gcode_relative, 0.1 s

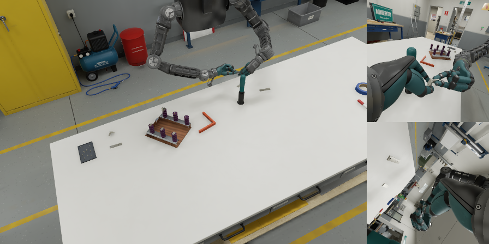R 371 98 182, 64 76 6, -76 64 -4, 0, tips 15 38 124, 17 51 125, 6 45 63, -10 43 56. L 392 120 175, -42 -56 -71, -76 64 -6, 5, tips 16 -33 124, 16 -60 126, 7 -45 63, -10 -43 56. Base. Camera 1788 -666 1340, -68 17 -71, 32 94 -8

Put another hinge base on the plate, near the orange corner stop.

T1 G91 G1 X0.0 Y0.0 Z0.0 A0.0 B0.0 C0.0 S0.6
T2 G91 G1 X0.0 Y0.0 Z0.0 A0.0 B0.0 C0.0 S0.0
T2 M100 (thumb) 0.0 4.7 1.6
T2 M100 (index) -0.8 -5.5 2.7
